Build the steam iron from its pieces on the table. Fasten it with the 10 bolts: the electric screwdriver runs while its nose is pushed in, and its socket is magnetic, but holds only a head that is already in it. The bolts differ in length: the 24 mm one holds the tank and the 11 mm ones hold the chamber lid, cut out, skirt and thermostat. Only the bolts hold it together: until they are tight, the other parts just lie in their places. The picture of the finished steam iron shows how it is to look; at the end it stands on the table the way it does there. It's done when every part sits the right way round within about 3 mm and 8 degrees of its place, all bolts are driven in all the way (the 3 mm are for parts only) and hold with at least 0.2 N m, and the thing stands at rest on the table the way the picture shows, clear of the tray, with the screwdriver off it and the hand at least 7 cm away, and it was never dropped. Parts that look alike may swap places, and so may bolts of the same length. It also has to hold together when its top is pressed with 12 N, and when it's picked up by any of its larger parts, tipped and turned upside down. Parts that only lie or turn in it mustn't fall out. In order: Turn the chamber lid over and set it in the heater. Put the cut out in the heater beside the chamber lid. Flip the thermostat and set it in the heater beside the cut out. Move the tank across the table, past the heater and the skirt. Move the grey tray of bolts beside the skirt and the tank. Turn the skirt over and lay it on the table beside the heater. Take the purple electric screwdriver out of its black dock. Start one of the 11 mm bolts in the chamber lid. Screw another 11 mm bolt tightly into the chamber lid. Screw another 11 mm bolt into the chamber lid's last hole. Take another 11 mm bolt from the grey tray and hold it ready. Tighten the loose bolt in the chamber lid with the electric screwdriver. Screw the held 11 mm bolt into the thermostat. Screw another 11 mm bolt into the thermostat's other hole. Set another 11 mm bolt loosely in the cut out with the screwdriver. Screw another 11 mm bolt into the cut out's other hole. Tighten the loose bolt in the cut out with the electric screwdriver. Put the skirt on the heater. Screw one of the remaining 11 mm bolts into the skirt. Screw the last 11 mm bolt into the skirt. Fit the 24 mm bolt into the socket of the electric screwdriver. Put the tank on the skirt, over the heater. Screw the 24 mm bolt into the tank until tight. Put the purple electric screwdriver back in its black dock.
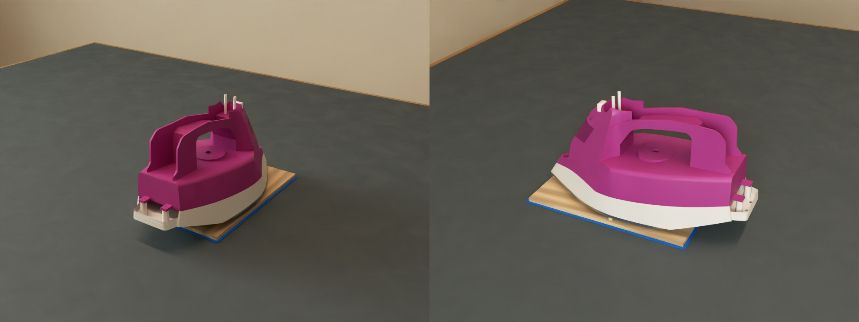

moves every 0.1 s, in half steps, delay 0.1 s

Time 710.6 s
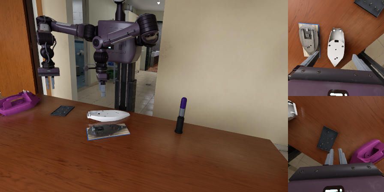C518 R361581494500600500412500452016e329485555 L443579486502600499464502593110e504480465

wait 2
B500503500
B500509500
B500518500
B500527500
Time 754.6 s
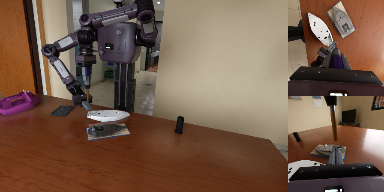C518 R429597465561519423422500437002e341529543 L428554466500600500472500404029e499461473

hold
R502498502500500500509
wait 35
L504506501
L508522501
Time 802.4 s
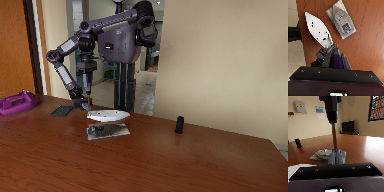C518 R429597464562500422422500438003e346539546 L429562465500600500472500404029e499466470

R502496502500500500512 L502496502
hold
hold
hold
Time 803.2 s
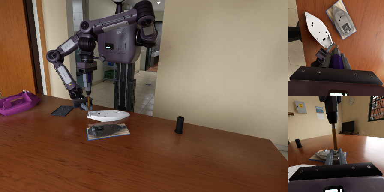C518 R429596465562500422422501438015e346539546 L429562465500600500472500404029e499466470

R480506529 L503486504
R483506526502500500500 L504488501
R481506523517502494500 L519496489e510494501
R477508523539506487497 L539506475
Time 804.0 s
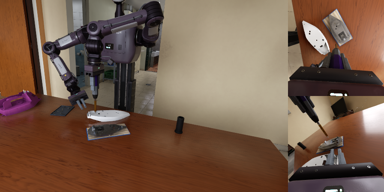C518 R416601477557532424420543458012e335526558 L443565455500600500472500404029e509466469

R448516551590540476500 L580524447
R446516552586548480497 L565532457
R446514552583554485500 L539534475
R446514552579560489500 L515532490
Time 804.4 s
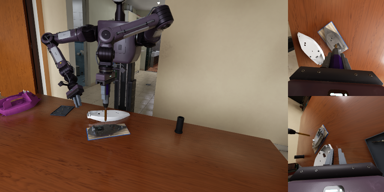C518 R405605489543569442427564522014e328512567 L459572444500600500472500404029e521469469

R444514552574566496509 L502520500
R444512552569570503497
R446510552562574508500e501498449
R448508551558578514500 Le494496501
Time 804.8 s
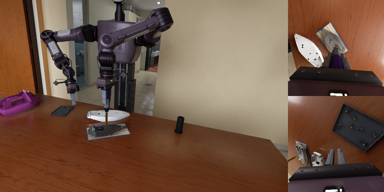C518 R393607500522593469457537582013e327507567 L459576443500600500472500404029e521471468

R450512547551574517500
R457520540543566518504
R474530530530544514500
R491532511513518506500
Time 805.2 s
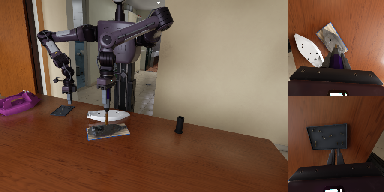C518 R383611509501600497503503600005e329508555 L459576443500600500472500404029e521471469

R501524504
R502510502 L503496504
hold
hold
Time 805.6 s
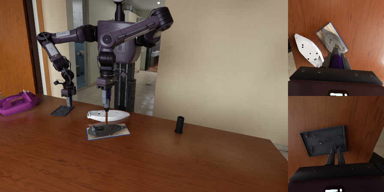C518 R382615510500600500507500600009e330511552 L459576443500600500472500404029e521471469

hold
hold
hold
hold
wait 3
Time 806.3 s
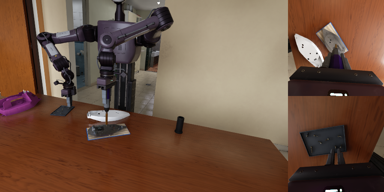C518 R382615510500600500507500600009e330511551 L459576443500600500472500404029e521471469

hold
hold
hold
hold
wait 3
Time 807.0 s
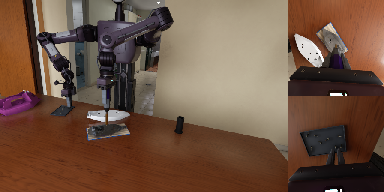C518 R382615510500600500507500600009e330511551 L459576443500600500472500404029e521471469

hold
hold
hold
hold
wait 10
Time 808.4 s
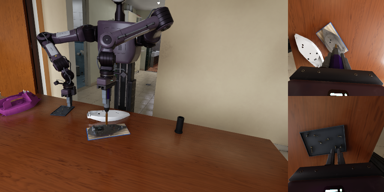C518 R382615510500600500507500600009e330511551 L459576443500600500472500404029e521471469

hold
hold
hold
hold
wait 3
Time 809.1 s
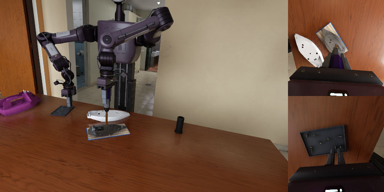C518 R382615510500600500507500600009e330511551 L459576443500600500472500404029e521471469

hold
hold
hold
hold
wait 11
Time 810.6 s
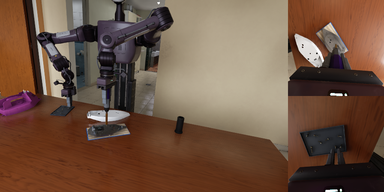C518 R382615510500600500507500600009e330511551 L459576443500600500472500404029e521471469

hold
hold
hold
hold
hold
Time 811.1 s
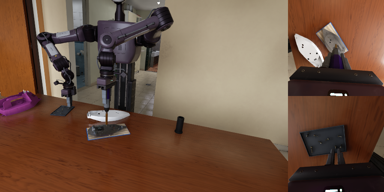C518 R382615510500600500507500600009e330511551 L459576443500600500472500404029e521471469

hold
hold
hold
hold
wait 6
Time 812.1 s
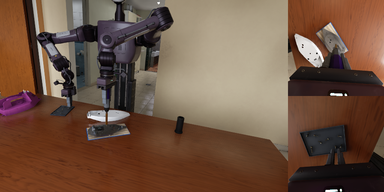C518 R382615510500600500507500600009e330511551 L459576443500600500472500404029e521471469

hold
hold
hold
hold
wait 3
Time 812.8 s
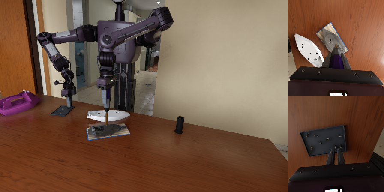C518 R382615510500600500507500600009e330511551 L459576443500600500472500404029e521471469

hold
hold
hold
hold
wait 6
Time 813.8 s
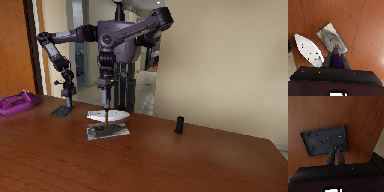C518 R382615510500600500507500600009e330511551 L459576443500600500472500404029e521471469

hold
hold
hold
hold
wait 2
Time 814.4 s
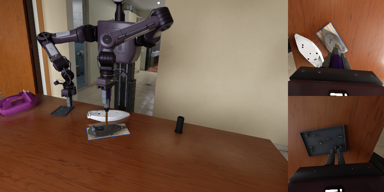C518 R382615510500600500507500600009e330511551 L459576443500600500472500404029e521471469

hold
hold
hold
R502506502 L502502502
R502518502 L502512502
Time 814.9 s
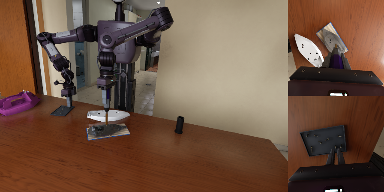C518 R382615510500600500507500600009e330511551 L459576443500600500472500404029e521471469

R502524502 L502516502
R502520500 L500514502
R502512502500500500491 L500508502
L502502502
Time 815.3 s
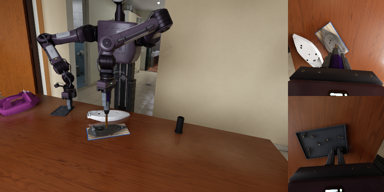C518 R382620510500600500507500600009e331513550 L459579443500600500472500404029e520473468

L502500502
L502502502
hold
hold
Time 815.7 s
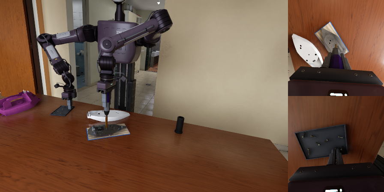C518 R382620510500600500507500600002e331513550 L459580443500600500472500404029e520474468

L502498502
hold
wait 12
R502490502 L500498502
R502480502 L500500502
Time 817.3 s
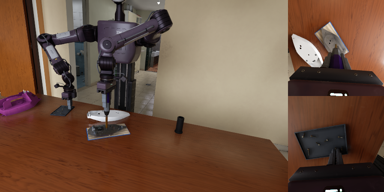C518 R382620510500600500507500600002e331513550 L459580443500600500472500404029e520474468

R500474500 L502502502
R500474500
R500476500 L502500502
R500480502 L502502502
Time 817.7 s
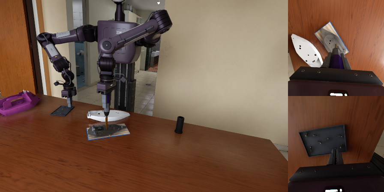C518 R382615510500600500507500600002e331511551 L459581443500600500472500404029e520474467

R502488502
hold
hold
hold
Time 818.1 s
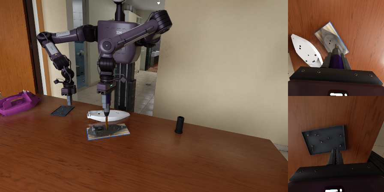C518 R382613510500600500507500600002e330510552 L459582443500600500472500404029e520474467

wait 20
R502492502 L502500502
R502474502 L502502502
R504458497498494500500 L502504502
R516448486487476496500 L502506502
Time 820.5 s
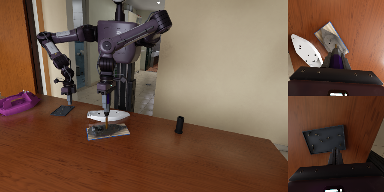C518 R382610510500600500507500600002e330509552 L459582443500600500472500404029e520474467

R532450471476456489500 L502506502
R547470459464438485500 L502506502
R556488450453424484500
R558496448448420489500
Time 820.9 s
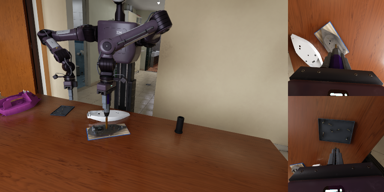C518 R388601504509598485477517596002e328506558 L459582443500600500472500404029e519475467

R558494448443422494500
R560494448437426498500 L502506502
R558492448432430503500 L502506502
R558492448429436510500e505520493
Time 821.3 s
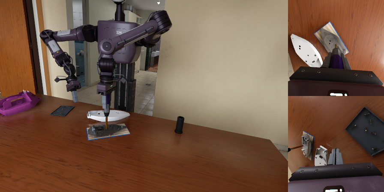C518 R401600493531585458432551553002e327507566 L459582443500600500472500404029e519475467

R556490450425440514500 L502506502
R556490450422446519500
R556490450418452523500
R556490452417458527500e526560450
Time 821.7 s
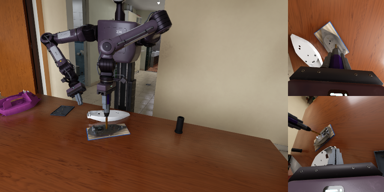C518 R413598481548560436417553487002e329513563 L459583443500600500472500404029e519475467

R554490454417466527500
R553492457425474524500 L502506502
R547494461440480520500
R536500469465490513500
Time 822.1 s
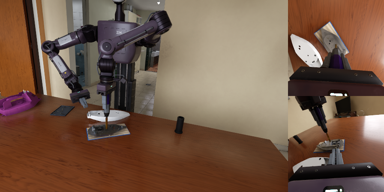C518 R424596470559528424419514443002e336526553 L459583443500600500472500404029e519475467

R523504479
R513502490
L500506502
hold
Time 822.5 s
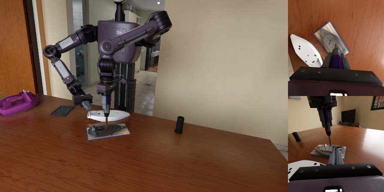C518 R430597465561519423422500438002e341532548 L459583443500600500472500404029e519475467

L502506502
hold
hold
L502506502
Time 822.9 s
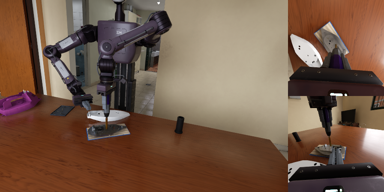C518 R430597465561519423422500438002e341532548 L459583443500600500472500404029e519475467

hold
hold
L502506502
hold
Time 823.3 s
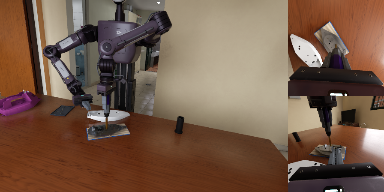C518 R430597465561519423422500438002e341532548 L459583443500600500472500404029e519475467

hold
L502506502
hold
hold
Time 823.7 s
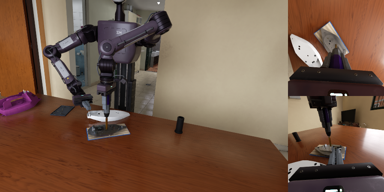C518 R429597465561519423422500438002e341532548 L459583443500600500472500404029e519475467

L502506502
hold
hold
L502506502
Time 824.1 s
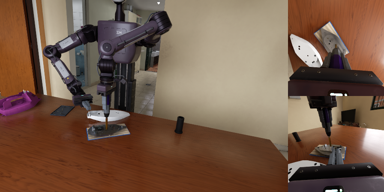C518 R429597465561519423422500438002e341532548 L459583443500600500472500404029e519476467

hold
hold
hold
hold
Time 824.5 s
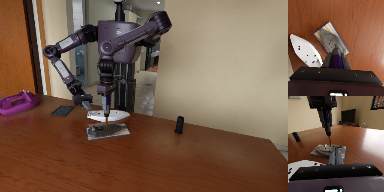C518 R429597465561519423422500438002e341532548 L459583443500600500472500404029e519476467

hold
hold
hold
hold
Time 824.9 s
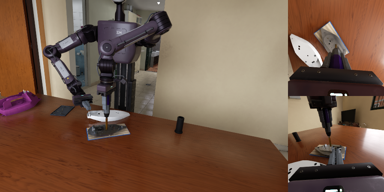C518 R429597465561519423422500438002e341532548 L459583443500600500472500404029e519476467

hold
hold
hold
hold
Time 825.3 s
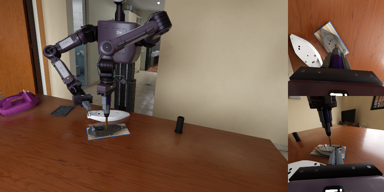C518 R429597465561519423422500438002e341532548 L459583443500600500472500404029e519476467

hold
hold
hold
hold
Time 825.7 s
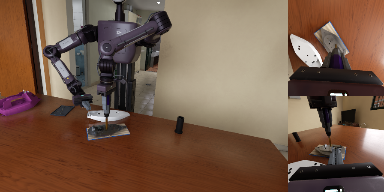C518 R429597465561519423422500438002e341532548 L459583443500600500472500404029e519476467

L502498502
L503488504
L501474504
L495458507e497476506
